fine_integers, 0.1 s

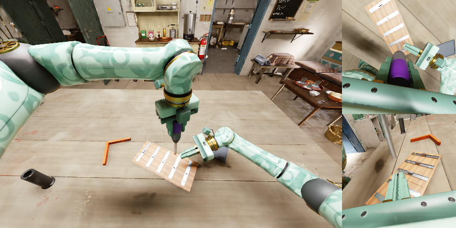R 417 -45 852, -26 91 -33, 96 27 0, 2. L 407 -9 1042, -1 -1 -100, 43 -90 0, 33. Base. Camera 166 2 1339, 73 2 -68, 2 -100 0
41719,-4535,85190,-12093,-15963,-8606,198,40745,-931,104246,30596,6956,-105,3344,0,0,0

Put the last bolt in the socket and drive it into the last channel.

41125,-2771,85790,-11814,-15615,-8833,371,40723,-944,104341,30595,6955,-101,2341,2,-6,0
